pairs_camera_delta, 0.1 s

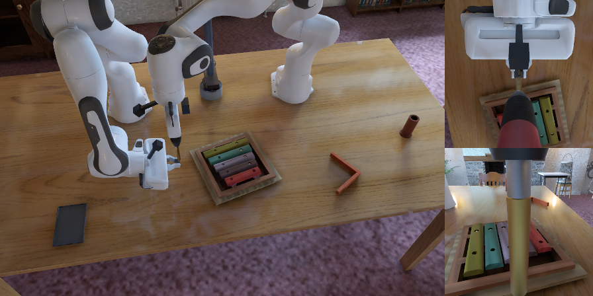R -158 50 1297, 97 -2 22, 16 76 -63, 2. L -149 -78 1145, 0 64 77, -16 -76 63, 35. Camera 1137, 0 -64 -77

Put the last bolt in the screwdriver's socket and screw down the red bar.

R: position x=+0 y=-1 z=-1 grip=-2 | L: position x=+0 y=+3 z=+4 rotation rx=+0.1 ry=-0.1 rz=+0.0 grip=-10
